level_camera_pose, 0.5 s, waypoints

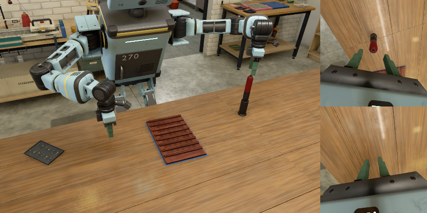R -207 722 851, 1 100 1, 33 0 -94, 25. L 458 573 1156, 0 100 0, -15 0 -99, 60. Base. Camera 1604, 1 57 82, 100 -1 0
R448681463501600501533500406025 L615643539500600500485500401060 B500500500

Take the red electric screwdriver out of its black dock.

L615666539
